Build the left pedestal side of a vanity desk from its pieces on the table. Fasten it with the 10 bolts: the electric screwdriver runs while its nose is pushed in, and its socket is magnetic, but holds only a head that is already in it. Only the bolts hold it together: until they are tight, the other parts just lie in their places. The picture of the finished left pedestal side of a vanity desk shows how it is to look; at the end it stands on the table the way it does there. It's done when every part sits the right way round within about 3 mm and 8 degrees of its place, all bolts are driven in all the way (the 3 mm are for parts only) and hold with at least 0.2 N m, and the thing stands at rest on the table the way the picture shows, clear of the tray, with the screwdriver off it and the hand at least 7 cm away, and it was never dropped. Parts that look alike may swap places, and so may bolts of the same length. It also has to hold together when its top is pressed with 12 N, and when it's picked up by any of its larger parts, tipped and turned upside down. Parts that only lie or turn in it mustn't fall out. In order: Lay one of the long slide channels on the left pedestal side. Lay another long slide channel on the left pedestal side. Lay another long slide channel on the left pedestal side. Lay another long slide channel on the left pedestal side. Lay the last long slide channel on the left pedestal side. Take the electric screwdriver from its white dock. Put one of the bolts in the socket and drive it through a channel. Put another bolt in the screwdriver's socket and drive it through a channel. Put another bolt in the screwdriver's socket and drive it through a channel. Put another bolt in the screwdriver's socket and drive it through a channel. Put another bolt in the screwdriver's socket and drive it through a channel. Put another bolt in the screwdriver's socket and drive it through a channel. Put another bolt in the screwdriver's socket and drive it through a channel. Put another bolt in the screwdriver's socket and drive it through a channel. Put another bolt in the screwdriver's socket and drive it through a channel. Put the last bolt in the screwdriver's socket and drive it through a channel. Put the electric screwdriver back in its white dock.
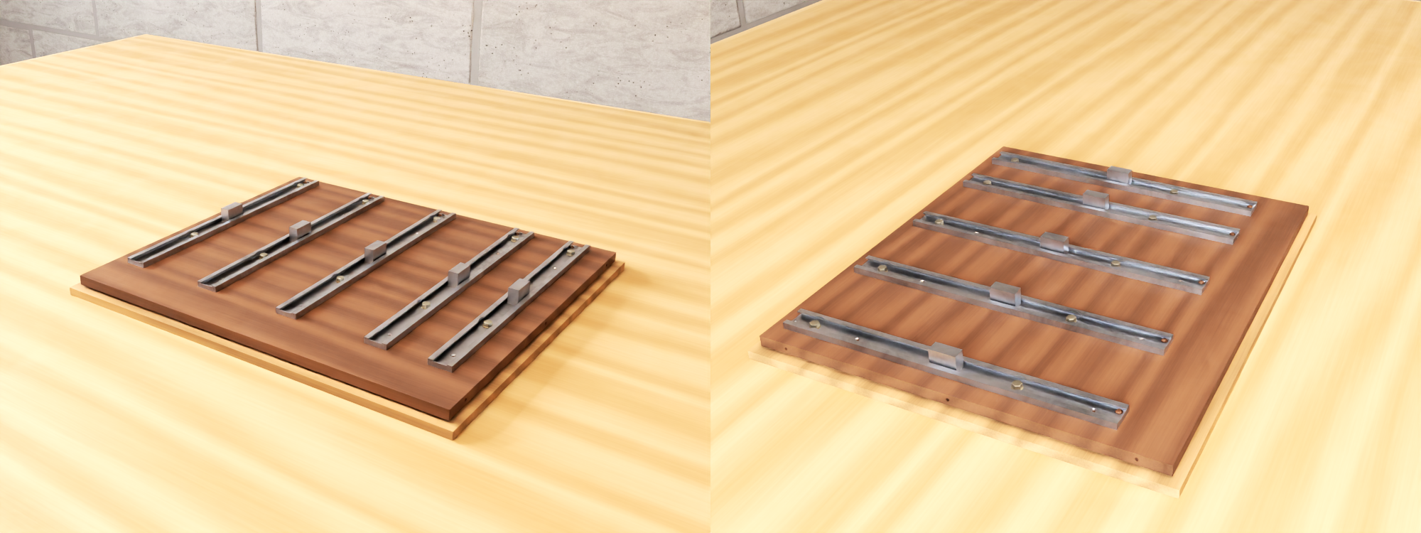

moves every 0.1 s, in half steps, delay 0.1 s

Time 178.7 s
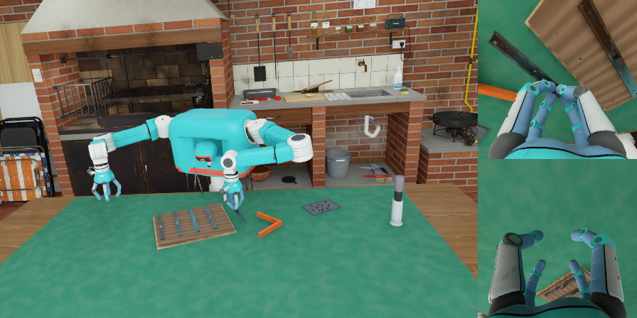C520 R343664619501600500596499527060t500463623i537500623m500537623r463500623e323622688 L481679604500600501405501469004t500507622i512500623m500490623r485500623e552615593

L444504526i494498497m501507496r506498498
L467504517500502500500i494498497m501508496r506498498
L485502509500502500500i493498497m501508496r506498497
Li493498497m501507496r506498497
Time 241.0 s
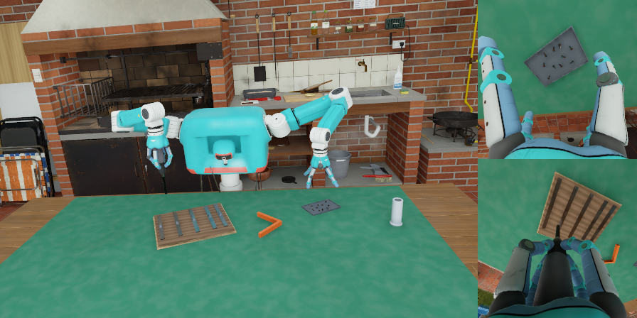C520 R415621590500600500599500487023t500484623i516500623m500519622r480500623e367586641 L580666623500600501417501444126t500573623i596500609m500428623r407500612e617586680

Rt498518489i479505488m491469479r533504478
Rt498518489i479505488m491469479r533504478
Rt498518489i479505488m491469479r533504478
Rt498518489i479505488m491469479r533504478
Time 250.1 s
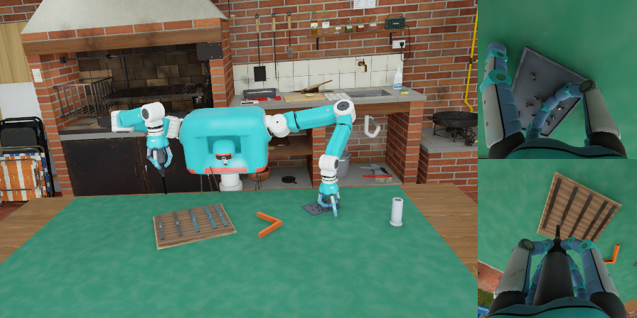C520 R415621590500600500599500487023t500483623i516500623m500519622r480500623e367586641 L589696618500600500599500510000t500506610i589500614m500494610r411500614e619600669

Rt498517490i480506488m492469479r533505478
Rt498517490i480506488m492469479r533505478
Rt498517491i480506489m492469479r533505478
Rt498517491i480506489m492469479r533505478
Rt498517491i480506489m492469479r533505478
Rt498517490i480506488m492469479r533505478
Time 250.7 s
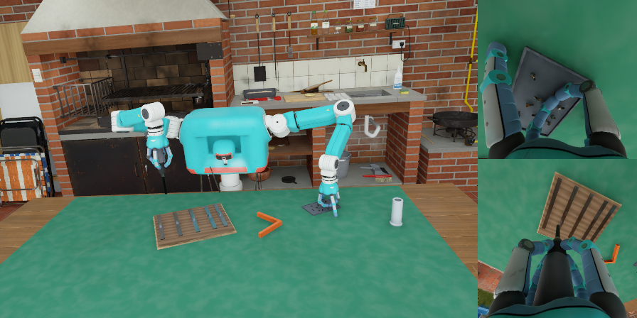C520 R415621590500600500599500487023t500483623i516500623m500519622r480500623e367586641 L589696618500600500599500510000t500506610i589500614m500494610r411500614e619600669

Rt498517490i480506488m492469479r533505478
Rt498517490i480506488m492469479r533505478
Rt498517491i480506489m492469479r533505478
Rt498517491i480506489m492469479r533505478
Rt498517491i480506489m492469479r533506478
Rt498517491i480506489m492469479r533506478
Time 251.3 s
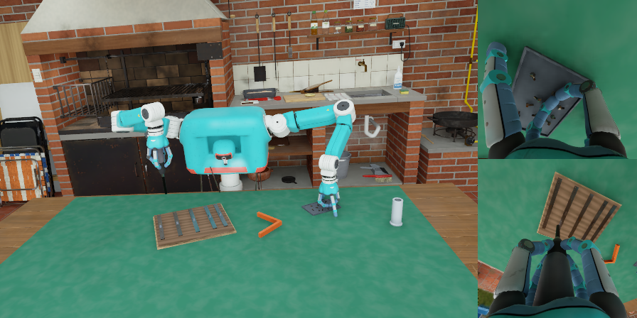C520 R415621590500600500599500487023t500483623i516500623m500519622r480500623e367586641 L589696618500600500599500510000t500506610i589500614m500494610r411500614e619600669

Rt498517491i480506489m492469479r533506478
Rt498517490i480506488m492469479r533506478
Rt498517490i480507488m492469479r533506478
Rt498517491i480507489m492469479r533506478
Rt498517491i480507489m492469479r533506478
Rt498517491i480507489m492469479r533506478
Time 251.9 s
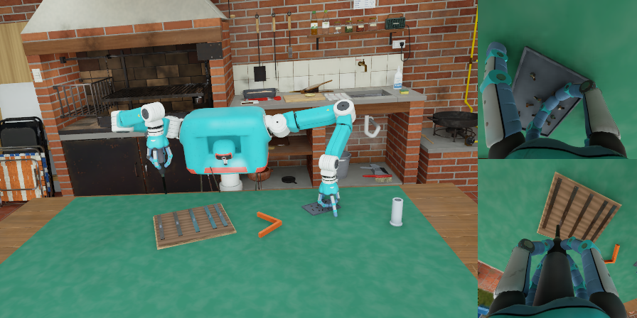C520 R415621590500600500599500487023t500483623i516500623m500519622r480500623e367586641 L589696618500600500599500510000t500506610i589500614m500494610r411500614e619600669

Rt498517491i480507489m492469479r533506478
Rt498517491i480507489m492469479r533506478
Rt498517491i480507489m492469479r533506478
Rt498517491i480507489m492469479r533506478
Rt498517491i480507489m492469479r533506478
Rt498517491i480507489m492469479r533506478
Rt498517491i480507489m492469479r533506478
Rt498517491i480507489m492469479r533506478
Rt498517491i480507489m492469479r533506478
Rt498517491i480507489m492469479r533506478
Rt498517491i480507489m492469479r533506478
Rt498517491i480507489m492469479r533506478
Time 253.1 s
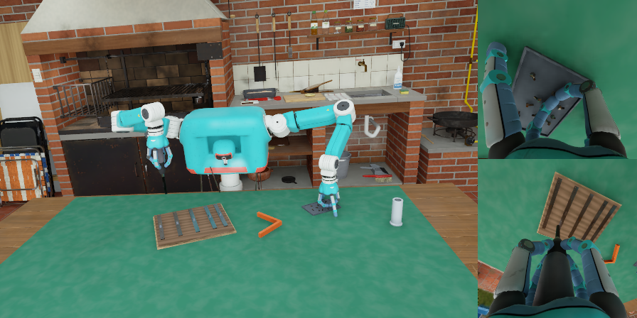C520 R415621590500600500599500487023t500483623i516500623m500519622r480500623e367586641 L589696618500600500599500510000t500506610i589500614m500494610r411500614e619600669

R502498501501504498500t498517491i480507489m492469479r533506478 L501496503
R501508498502516490500t498517491i480507489m492469479r533506478 L499488502
R500520496504530480500t498517491i480507489m492469479r533506478 L496474500
R498532495505546472500t498517491i480507489m492469479r533506478 L486452498t500498499
R500540494509554467500t498517490i480507489m492469479r533506478 L474436494500502500500
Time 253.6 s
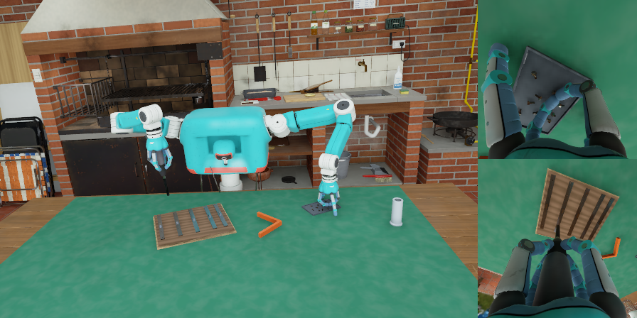C520 R415624589507600501597493475023t500483623i516500623m500519622r480500623e365588642 L589694618500600500599500510000t500506611i587500616m500494610r413500615e619598670

R501544492515558463500t498517490i480507489m492469479r533506478 L466434488500512500500
R503546488518558462500t498517491i480507489m492469479r533506478 L457442484499528502500
R504546486522556464500t498517491i480507489m492469479r533506478e470542514 L444460483499552502500
R503548488528556464500t498517491i480507489m492469479r533506478 L434476481499574502500e498536464
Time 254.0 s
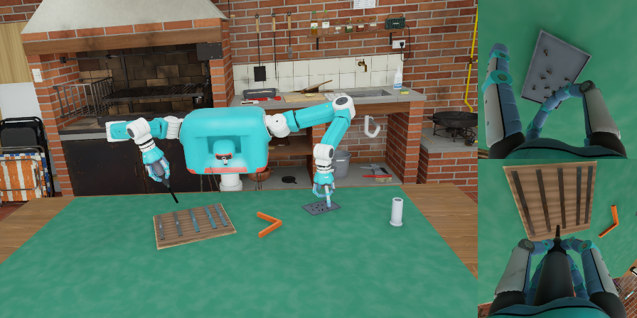C520 R416633587530595502577477441023t500483623i516500623m500519622r480500623e358598644 L583682617500600500600500504000t500506611i587500616m500494610r413500616e618595670

R502546490531554463500t498517491i480507489m492469479r533506478e478548512 L428490476499588502500
R499550491535550463500t498517491i480507489m492469479r533506478 L425502477499594502500
R499540491537548463500t498517491i480507489m492469479r533506478 L423496472497598503500
R502550496543546464500t498517490i480507489m492469479r533506478 L422500474497598503500
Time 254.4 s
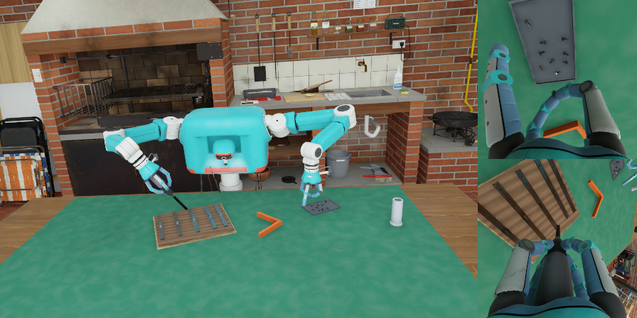C520 R417645584559580504534479409023t500483623i516500623m500519622r480500623e353608647 L567678611498600500581501441000t500506611i587500616m500494610r413500616e617604660

R503546493545542465500t498517491i480507489m492469479r533506478 L423496472497596501500
R502548490547538465500t498517491i480507489m492469479r533506478 L423494472497598501500
R501546487550534464500t498517491i480507489m492469479r533506478e510554498 L420494473497598503500
R505548489551532465500t498517491i480507489m492469479r533506478 L418498472495598502500
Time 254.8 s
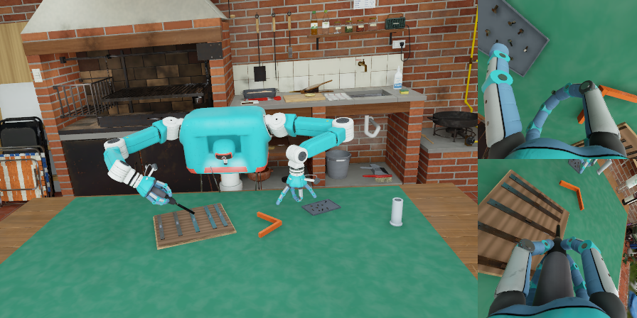C520 R418656582580560505501508400023t500483623i516500623m500519622r480500623e352621648 L549679605497600500520501402000t500506611i587500616m500494610r413500616e610615646

R514548488547526470500t498517491i480507489m492469479r533506478e526576496 L417498476495598502500
R525548493538518477500t498517491i480507489m492469479r533506478e536580498 L414496477495600502500e439518438
R538548496524510484500t498517491i480507489m492469479r533506478 L417496476493598501500
R548542494512506492500t498517491i480507489m492469479r533506478 L422496474493598501500
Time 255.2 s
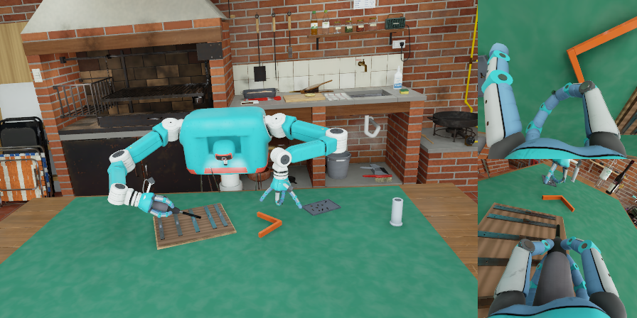C520 R421667579592538506488543411023t500483623i516500623m500519622r480500623e357636647 L531679599495600500449498414000t500506611i587500616m500494610r413500616e598622632

R551540493t498517491i480507489m492469479r533506478 L423498477494598500500
R544532494t498517491i480507489m492469479r533506478 L423498477493598501500
R529520497t498517491i480507489m492469479r533506478 L427500478493598501500
R520510500t498517491i480507489m492469479r533506478 L426500480493598501500
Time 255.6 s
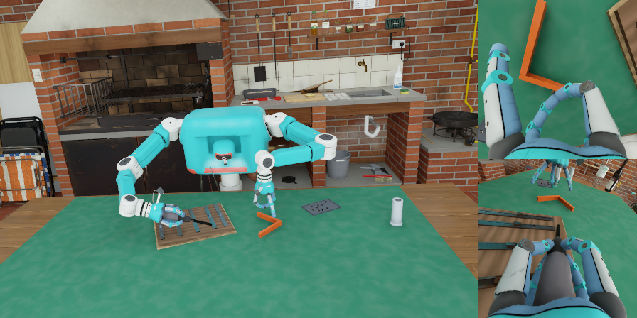C520 R431676578594534505487548413023t500483623i516500623m500519622r480500623e365643645 L514679593494600500405494471000t500506611i587500616m500494610r413500616e584625621

Rt498517491i480507489m492469479r533506478 L425500477491598501500
Rt498517491i480507489m492469479r533506478 L422498474491600501500
Rt498517491i480507489m492469479r533506478 L424496475491600501500
Rt498517491i480507489m492469479r533506478 L425496477491596501500
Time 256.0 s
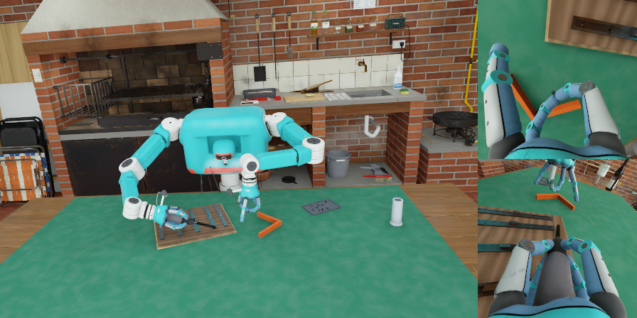C520 R434678577594534505487548413023t500483623i516500623m500519622r480500623e367644644 L497679588493600499410494543000t500506611i587500616m500494610r413500616e569625614

Rt498517491i480507489m492469479r533506478 L426500480491592501500
Rt498517491i480507489m492469479r533506478 L430506480491580501500
Rt498517491i480507489m492469479r533506478 L440518484494560500500
Rt498517491i480507489m492469479r533506478 L451528488496538500500
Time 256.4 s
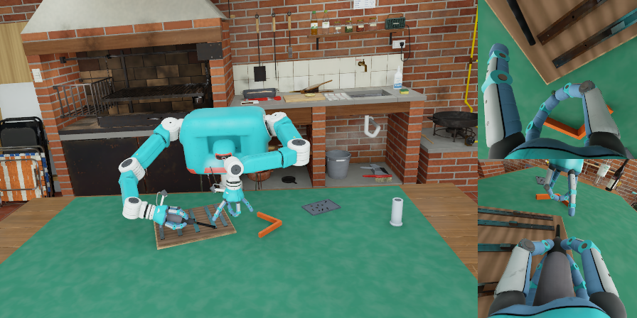C520 R434678577594534505487548413023t500483623i516500623m500519622r480500623e367644644 L481680583492600498457498590000t500506611i587500616m500494610r413500616e553624610

Rt498517491i480507489m492469479r533506478 L462536488497518501500m500502499
Rt498517491i480507489m492469479r533506478 L470538488
Rt498517491i480507489m492469479r533506478 L478530491
Rt498517491i480507489m492469479r533506478 L487516495
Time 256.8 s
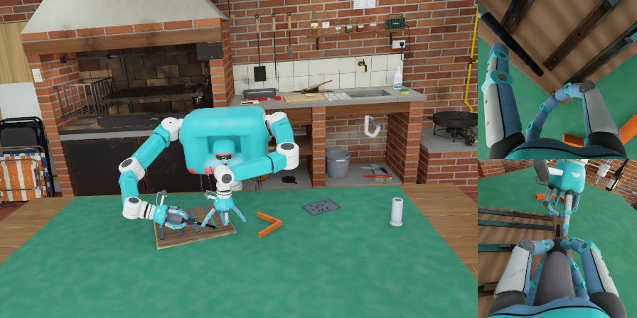C520 R434678577594534505487548413023t500483623i516500623m500519622r480500623e367644644 L473687580492600498473499596000t500506611i587500616m500494610r413500616e543628610

Rt498517491i480507489m492469479r533506478 L494506498
Rt498517491i480507489m492469479r533506478
Rt498517491i480507489m492469479r533506478
Rt498517491i480507489m492469479r533506478
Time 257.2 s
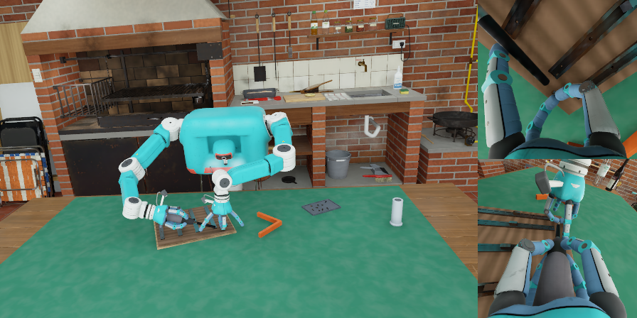C520 R434678577594534505487548413023t500483623i516500623m500519622r480500623e367644644 L470691579491600498473500596000t500506611i587500616m500494611r413500616e540629611

Rt498517491i480507489m492469479r533506478
Rt498517491i480507489m492469479r533506478
Rt498517491i480507489m492469479r533506478
Rt498517491i480507489m492469479r533506478 L499498502
Rt498517491i480507489m492469479r533506478 L499500502
Rt498517491i480507489m492469479r533506478 L499504502
Rt498517491i480507489m492469479r533506478 L501504503
Rt498517491i480507489m492469479r533506478 L500504504
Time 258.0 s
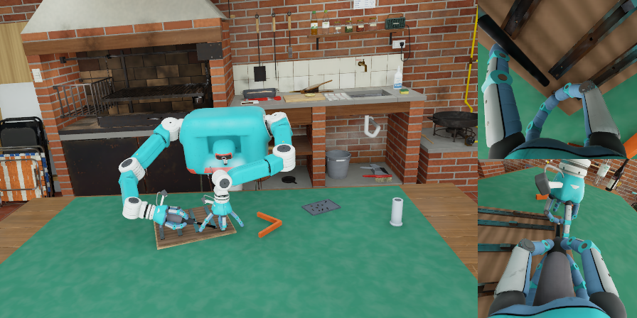C520 R434678577594534505487548413023t500483623i516500623m500519622r480500623e367644644 L470691579491600498473500596000t500506611i587500616m500494611r413500616e540630611

Rt498517491i480507489m492469479r533506478 L498502504
Rt498517491i480507489m492469479r533506478 L498504504
Rt498517491i480507489m492469479r533506478 L501504503
Rt498517491i480507489m492469479r533506478 L501504503
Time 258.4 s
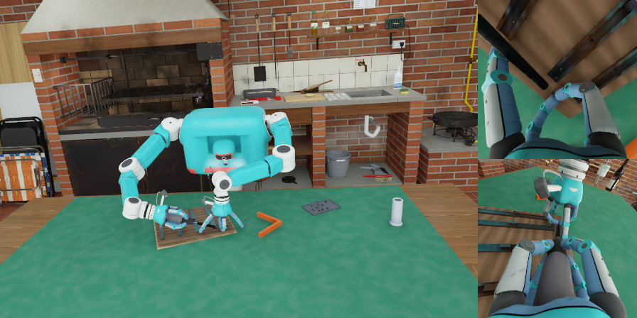C520 R434678577594534505487548413023t500483623i516500623m500519622r480500623e367644644 L470693579491600498473500596000t500506611i587500616m500494611r413500616e540630611

Rt498517491i480507489m492469479r533506478 L502496501
Rt498517491i480507489m492469479r533506478
Rt498517491i480507489m492469479r533506478
Rt498517491i480507489m492469479r533506478 L499498502
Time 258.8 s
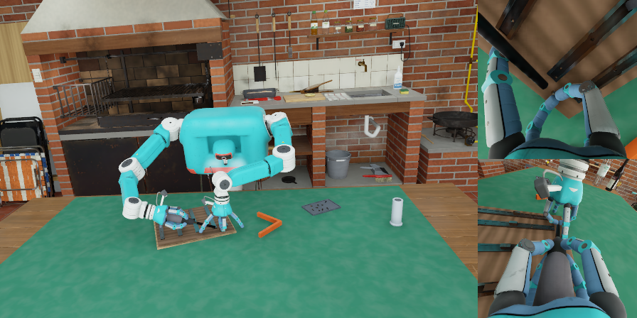C520 R434678577594534505487548413023t500483623i516500623m500519622r480500623e367644644 L470693579491600498473500596000t500506610i587500616m500494611r413500616e540630611

Rt498517491i480507489m492469479r533506478
Rt498517491i480507489m492469479r533506478
Rt498517491i480507489m492469479r533506478
Rt498517491i480507489m492469479r533506478
Rt498517491i480507489m492469479r533506478
Rt498517491i480507489m492469479r533506478
Rt498517491i480507489m492469479r533506478
Rt498517491i480507489m492469479r533506478
Rt498517491i480507489m492469479r533506478
Rt498517491i480507489m492469479r533506478
Rt498517491i480507489m492469479r533506478
Rt498517491i480507489m492469479r533506478
Rt498517491i480507489m492469479r533506478
Rt498517491i480507489m492469479r533506478
Rt498517491i480507489m492469479r533506478
Rt498517491i480507489m492469479r533506478 Lm500503498
Rt498517491i480507489m492469479r533506478
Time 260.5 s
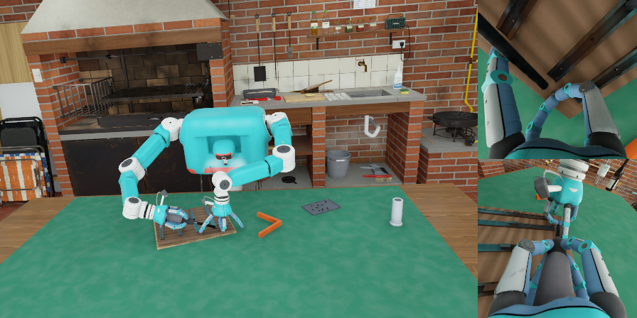C520 R434678577594534505487548413023t500483623i516500623m500519622r480500623e367644644 L470693579491600498473500596000t500506610i587500616m500494611r413500616e540630611

Rt498517491i480507489m492469479r533506478
Rt498517491i480507489m492469479r533506478
Rt498517491i480507489m492469479r533506478
Rt498517491i480508489m492469479r533506478
Rt498517491i480508489m492469479r533506478
Rt498517491i480508489m492469479r533506478
Rt498517491i480508489m492469479r533506478
Rt498517491i480508489m492469479r533506478
Rt498517491i480508489m492469479r533506478
Rt498517491i480508489m492469479r533506478
Rt498517491i480508489m492469479r533506478
Rt498517491i480508489m492469479r533506478
Rt498517491i481508489m492469479r533506478
Rt498517491i481508489m492469479r533506478
Rt498517491i481508489m492469479r533506478
Rt498517491i481508490m492469479r533506478
Rt498517491i481508490m492469479r533506478
Rt498517491i481508490m492469479r533506478
Rt498517491i481508489m492469479r533506478
Rt498517491i481508489m492469479r533506478
Rt498517491i481508490m492469479r533506478
Rt498517491i481508490m492469479r533506478
Rt498517491i481508490m492469479r533506478
Rt498517491i481508490m492469479r533506478
Rt498517491i481508490m492469479r533506478
